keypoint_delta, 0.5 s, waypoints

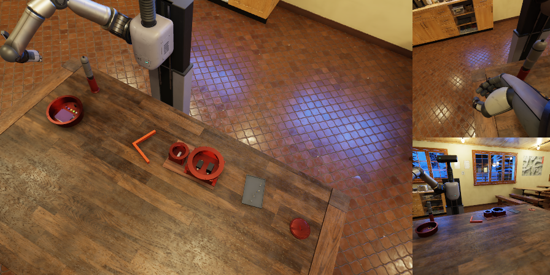R -750 936 969, -65 60 46, 75 42 51, 13, tips 14 34 100, 18 57 103, 3 62 104, -10 66 102. Base. Camera 1168, 9 85 52, 100 -10 0

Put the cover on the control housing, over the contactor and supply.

R505528444562559506609565469t498483504i500504502m500499501r500495500 B500500500
